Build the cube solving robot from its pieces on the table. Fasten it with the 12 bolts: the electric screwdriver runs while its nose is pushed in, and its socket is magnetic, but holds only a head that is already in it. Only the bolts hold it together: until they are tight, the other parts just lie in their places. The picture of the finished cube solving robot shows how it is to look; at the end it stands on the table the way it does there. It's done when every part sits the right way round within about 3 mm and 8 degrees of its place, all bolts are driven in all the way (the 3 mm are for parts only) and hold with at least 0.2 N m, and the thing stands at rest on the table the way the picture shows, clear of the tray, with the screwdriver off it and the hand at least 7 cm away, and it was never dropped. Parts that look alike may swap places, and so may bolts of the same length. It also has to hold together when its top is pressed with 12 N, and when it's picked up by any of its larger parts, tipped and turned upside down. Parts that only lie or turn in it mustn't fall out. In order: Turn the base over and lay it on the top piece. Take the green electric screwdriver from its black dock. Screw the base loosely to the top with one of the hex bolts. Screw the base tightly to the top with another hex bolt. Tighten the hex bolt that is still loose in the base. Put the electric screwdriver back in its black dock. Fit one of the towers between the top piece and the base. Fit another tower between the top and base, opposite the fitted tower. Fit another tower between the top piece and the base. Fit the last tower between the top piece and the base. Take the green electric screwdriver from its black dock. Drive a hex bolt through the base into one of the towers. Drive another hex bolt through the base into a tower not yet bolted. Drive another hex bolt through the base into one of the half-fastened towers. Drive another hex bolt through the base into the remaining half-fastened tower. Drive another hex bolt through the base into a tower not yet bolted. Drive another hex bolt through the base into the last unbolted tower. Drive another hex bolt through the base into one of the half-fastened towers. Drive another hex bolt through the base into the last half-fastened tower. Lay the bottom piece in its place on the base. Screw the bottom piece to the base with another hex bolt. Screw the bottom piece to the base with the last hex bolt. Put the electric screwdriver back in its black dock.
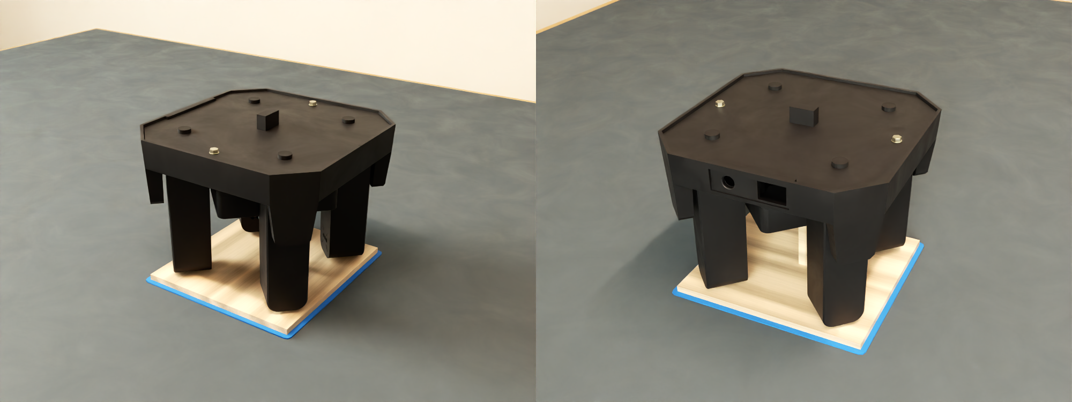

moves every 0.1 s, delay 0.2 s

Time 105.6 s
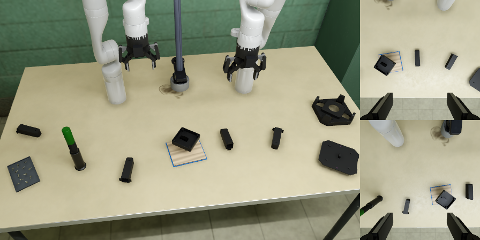C547 R463686485500600500599500512086e417604549 L556688473499600500599501512085e596609541

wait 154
L501501500500499500460
L505503502500497500460
L511505505500494500460
L521510509500489500460
L530514512500484500482
L538518514500480500500
L542519516500477500500
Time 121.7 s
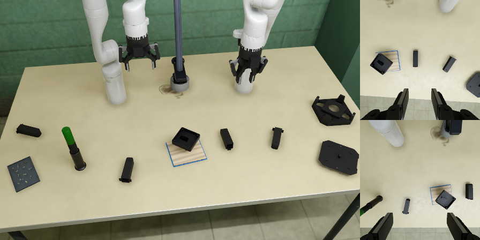C547 R463686485500600500599500512086e417604549 L561691475500600500598500521034e596608545

L546521519500475500500
L547522520500475500500
L546522519499476500500
L544521518499477500500
L542520518500478500500
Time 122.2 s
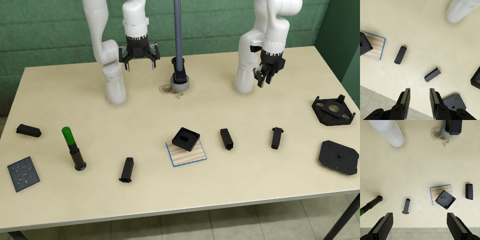C547 R463686485500600500599500512086e417604549 L583702484499600501580500560034e591605561

L542520519500477500500
L543520518500476500500
L544521518500475500500
L544522518500476499500
L543522518500477499500
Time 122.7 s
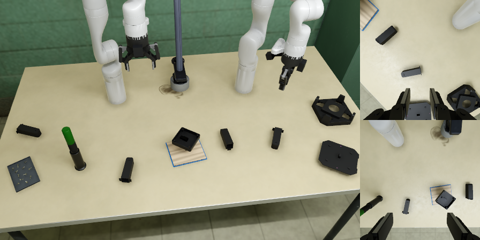C547 R463686485500600500599500512086e417604549 L606713495499600500547501588034e588604566

L544522518500476499500
L545522519500475500500
L544521518500476499500
L543522518500477499500
L542521517500477499500
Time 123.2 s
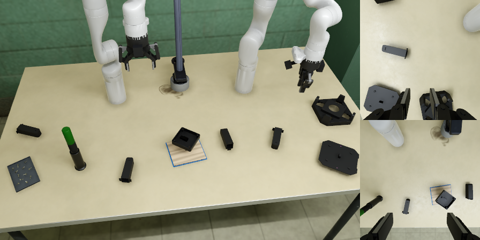C547 R463686485500600500599500512086e417604549 L630725505499600500504500600034e595605562

L542522517500477499500
L543523517499477499500e531508494
L544523519499476500500
L544521519500476500500
L543520517500477499500
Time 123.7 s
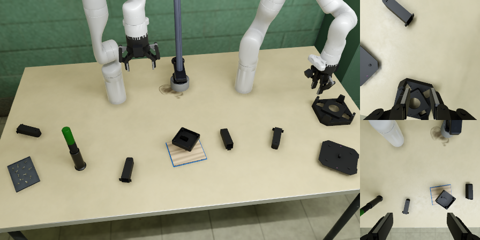C547 R463686485500600500599500512086e417604549 L653737515499600499461500592034e609608558

L539518515500479499500
L533515512500482499500
L523511508500488499500
L513507505500493499500
L506503501
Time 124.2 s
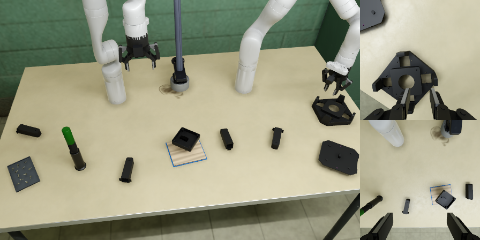C547 R463686485500600500599500512086e417604549 L674747524499600499427500569034e625614555

L501501500500499500500
hold
hold
hold
hold
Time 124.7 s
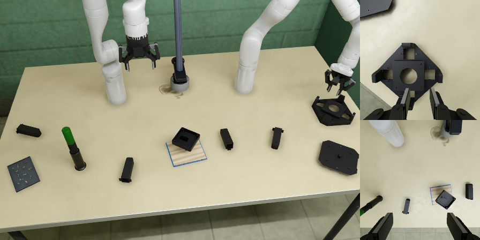C547 R463686485500600500599500512086e417604549 L678750525500600499423500564034e628616554

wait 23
L500502500
L501506500
L501513500
L500520501
L499525501
L500527500
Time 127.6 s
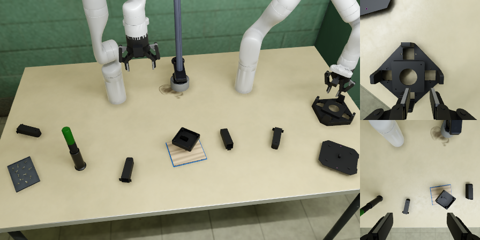C547 R463686485500600500599500512086e417604549 L678752525500600499423500564034e630616554

L500526500
L500523501
L500519501
L500516500
L500512500
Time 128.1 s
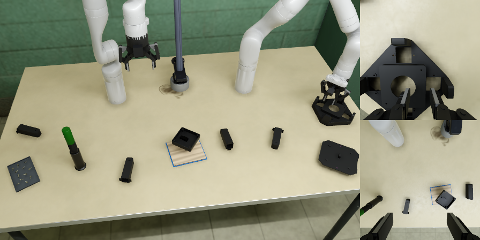C547 R463686485500600500599500512086e417604549 L678766526499600499423500564034e639622550

L500508500
L501505500
L500502500
hold
hold
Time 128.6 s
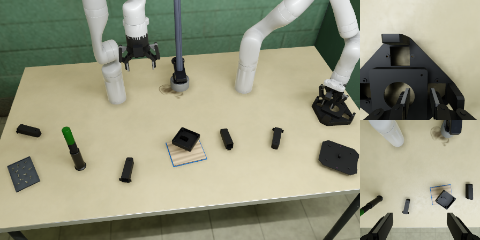C547 R463686485500600500599500512086e417604549 L678772526500600499423500564034e642625548

L500500500500500500466
hold
hold
hold
hold
hold
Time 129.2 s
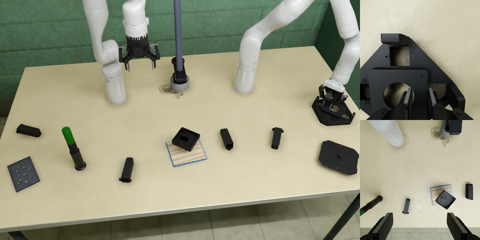C547 R463686485500600500599500512086e417604549 L678772526500600499423500564024e643625548

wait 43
R500500500500500500460
R501500500503503500460 L500497500
R502501500506506500460 L500493500
R502502499511511500500 L500486500
R504502499516516499500 L500480500
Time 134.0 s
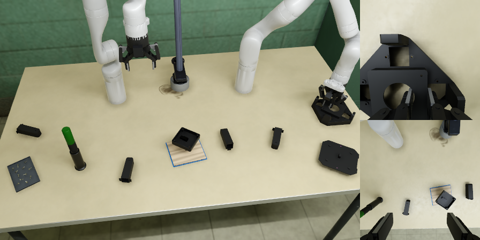C547 R464686485500600503600500509086e417604548 L678771526500600499423500564023e642625548

R506503499522521497500 L496475498501499501500
R508503499526525495460 L488472497502498503500
R509504498527526492460 L478473493504497505500
R510503498527527490472 L469477491505496507500
R510502498526528487500 L463480489506495508500
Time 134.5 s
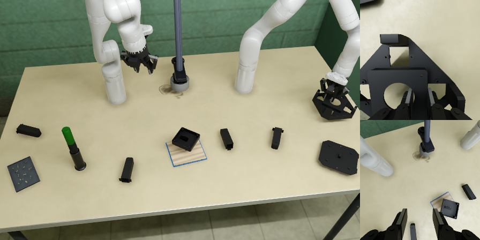C547 R467687485511593536596499473046e426606531 L674759525497600501422497562023e635620551

R509502498525528484500 L461481488507495509500
R509502497522527482500 L458482487507495510500
R509502496519526480500 L457482488507494510500
R510501496517526478500 L456480488506494510500
R510501496516528477500 L455479488506494511500
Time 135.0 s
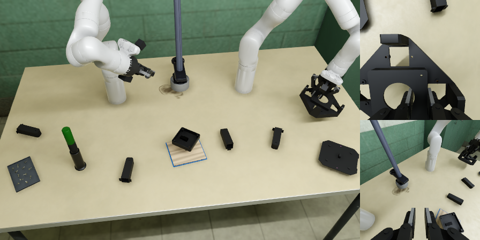C547 R472688485554563555572499430016e426610515 L654749519481598511418478553023e626616546

R511501496514528475500 L456480488506494511500
R510501494511528474500 L459481488506494510500
R512501494508525476500 L459481487505494510500
R515500497506521480500e485510480 L458481487505494511500
R518500499503514487500 L458480487505494512500
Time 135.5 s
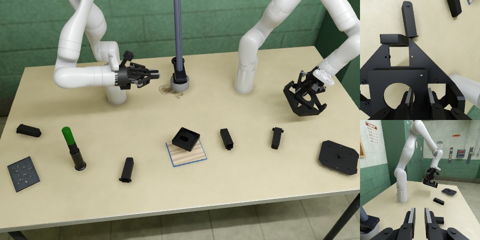C547 R478689482594518529530499405016e418613507 L631738512462591518419458540023e621615542

R518500500502508493500 L457479487505494512500
R515501501501504497500 L458480487504494512500
R512501502 L460481488504494511500
R507500502 L460481488504494511500
L457480487504494512500
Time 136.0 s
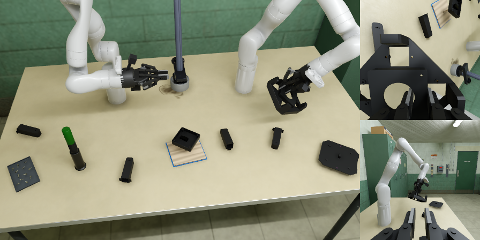C547 R487689482599500512512500401016e416616500 L609727504443580520425440527023e619615539

L456480487504494512500
L456480487503494512500
L457480487503493512500
L458479487503493512500
L460479488502494512500
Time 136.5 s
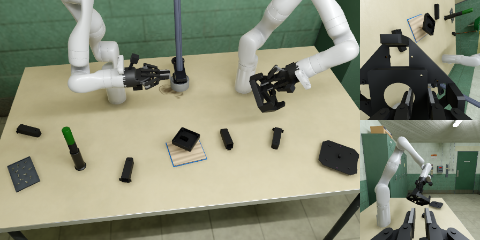C547 R488689482599500512512500401016e416616500 L585716497426565518437424515023e617615537

L461479488501494512500
L461478487502494512500
L460478486502493512500
L458478486501493512500
L459479487501493512500
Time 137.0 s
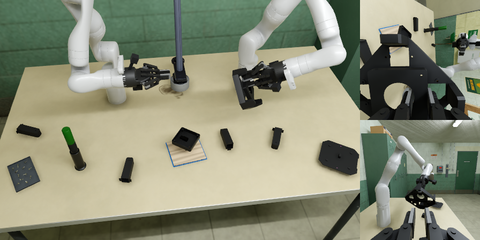C547 R488689482599500512512500401016e416616500 L564704490412546512454411506023e615615535

L460480488501493512500
L461481488500494511500
L461481488500494511500
L459481487500493512500
L458480486500492512500
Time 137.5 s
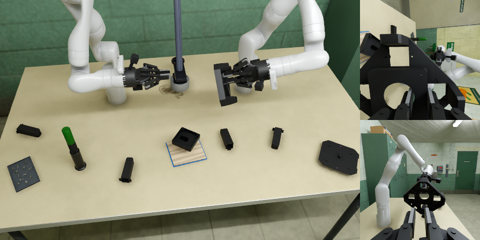C547 R488689482599500512512500401016e416616500 L542694483404527502473404501023e612614534

L458479487500493512500
L463481489499494511500
L469484491499494509500
L477489493500495507500
L484493496500497505500
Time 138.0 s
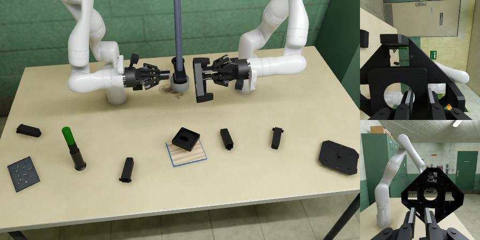C547 R488689482599500512512500401016e416616500 L521683476401506492494400499023e609615529

L493497497
hold
hold
hold
hold
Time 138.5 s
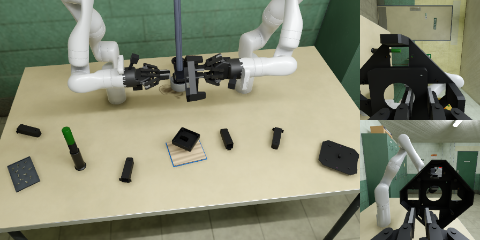C547 R488689482599500512512500401016e416616500 L515680474401500488500400499023e608616527

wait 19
R502499500
R506499500
R512499502
R517499503500500499500
R522499504501500499500
R524500503
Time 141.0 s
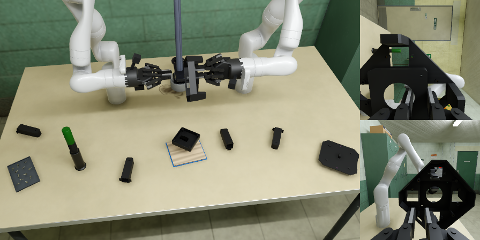C547 R490689483599500512512500401016e417616501 L515680474401501488499400499023e608616527

R523499503
R521499503
R518499502
R515500502
R512500501
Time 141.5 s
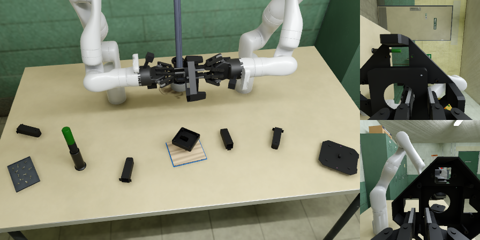C547 R502688484599499512512501401016e423615501 L515680474401501488499400499023e608616527

R511500501 L499500500
R508500500
R506499501
hold
R501500500
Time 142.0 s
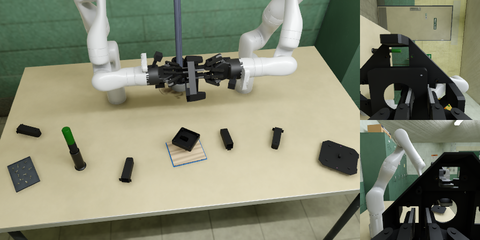C547 R509688485599499512512501401016e426615502 L515680474401501488499400499023e608616527

hold
hold
R500500500500500500484
hold
hold
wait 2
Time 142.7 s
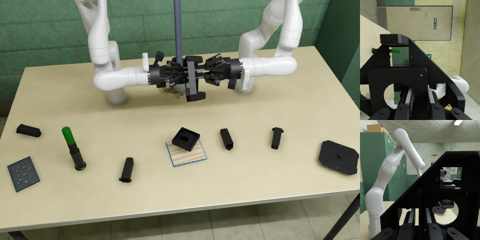C547 R510688485599499512512501401014e426615502 L515680474401501488499400499023e608616527

hold
hold
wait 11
L500500500500500500514
L500500500500500500511
hold
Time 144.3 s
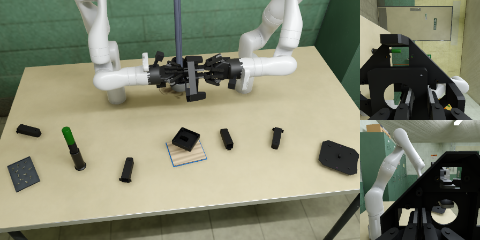C547 R510688485599499511511501401004e426615502 L515680474401501487499400499023e608616527

hold
hold
hold
hold
hold
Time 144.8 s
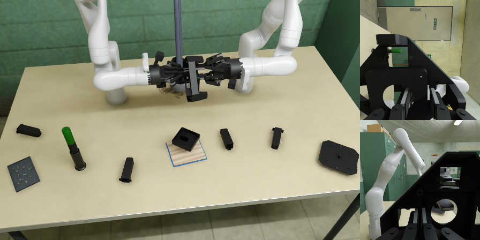C547 R510688485599499512512501401004e426615502 L515680474401501487499400499034e608616527

L502500500
L505499500
L510499501
L517500502
L523501503
L526499503
L524499502
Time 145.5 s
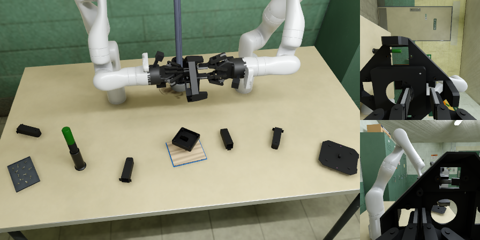C547 R510688485599499512512501401004e426615502 L519680475401501487499400500034e609615529

L517500501
L509500501
hold
hold
hold
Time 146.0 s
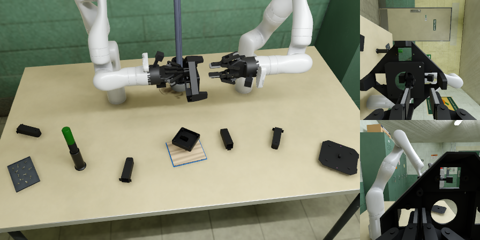C547 R510688485599499512512501401004e426615502 L529680476401501487499400499034e613615531

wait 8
L500501500500500500540
R500496500500501502500 L501504499503498498540
R500492499500502506500 L503509498506496495540
R501491496499504511500 L505514497510493492540
R502492493499506515500 L506519496514491490528
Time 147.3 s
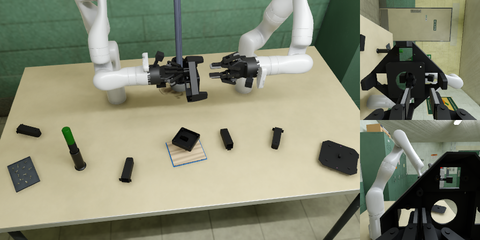C547 R510688485599500511511501401004e426614504 L530681476401502486499400498036e612615532

R502495491499506517500 L506522495517490488500
R502502490499507517500 L507522496518489488500e469487524
R502509491499507517500e498493542 L508522496518488488500e465488523
R502512492499507517500 L508521496518489489500e469490521
R500516492500507517500 L508520496517490490500
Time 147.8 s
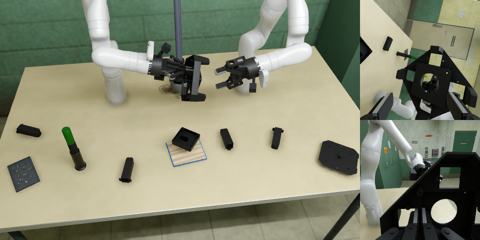C547 R511686481597526503502502400004e422606530 L533691474406524474484406470085e602609541

R500522494501507517500 L507519496517490491500e480495513
R501525496501507517500 L507519496517490492500
R501524495501506516500 L507518496516491492500e485498507
R500521496501506514500 L506516496514492493500
R500519497501505512500 L504513497513493495500
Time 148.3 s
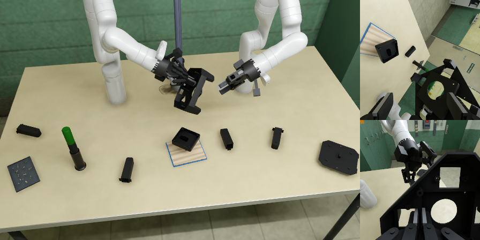C547 R512696478584554492489502401004e421604542 L537701472417547470480424438085e591606548

R500517499502504511500 L505513498512493496500e492500498
R500517498502504511500 L505513498512493496500
R500517498502504511500 L504513498512494497500e492501495
R501518499502504511500e512501496 L505513498512494497500
R500517498502504511500 L504513499512494498500e492502490
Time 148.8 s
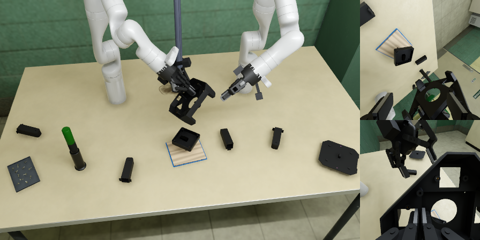C547 R512706476569571487480502402004e422605541 L540709470426561472484444419085e586606548

R500518498503505512500 L504512499512494498500
R501518498503505511500 L504513499512494498500e490503488
R501518499502504511500e521503494 L504512498512493498500
R500519499503504511500 L504513499513493499500e488505484
R500523499505505514500e536507494 L505515498515493499500
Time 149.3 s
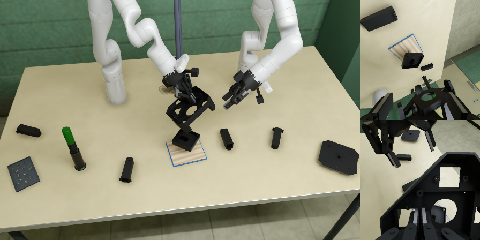C547 R512715475552584486472502404004e429605538 L542716470431569479493464407085e582607542

R499527498506507516500e548510495 L505518497516492499500
R500530499506507518500 L505517497516492500500
R499536498508508520500e564523490 L505514498514493500500
R499541499509508521500e566529483 L505510498510494500500
R499538500508507517500 L502506499505497500500
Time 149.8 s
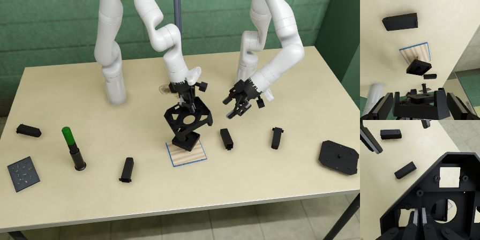C547 R512728474527596490461501408004e450610535 L545724469434574489507491401085e578611531

R499530500505505511500
R498523499502502505500
R499518499
R500512499500500500500
R500506500
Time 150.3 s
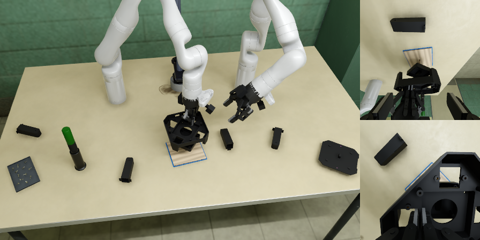C547 R511746474500600500452500412004e474622528 L546727468434575492512500401085e577613527

hold
R500500501
hold
hold
hold
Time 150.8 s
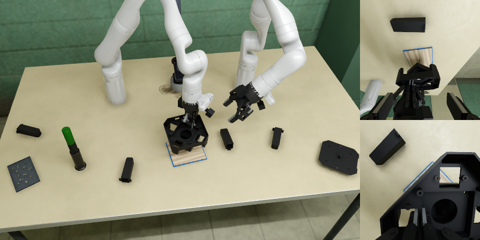C547 R511750474500600500452500413004e475623527 L546727468434575492512500401085e577613527

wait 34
R500500500
R500501499
R501502499
R501504499
R501505500
R500506500
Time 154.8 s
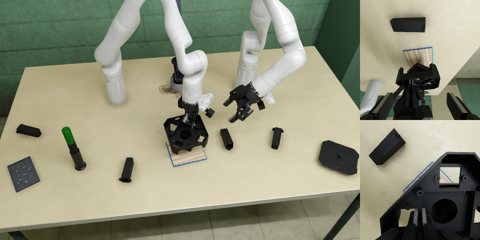C547 R511750474500600500452500412004e476624526 L546727468434575492512500401085e577613527

R500506499
R500505499
R500504499
R500502500500500500500
R499503500
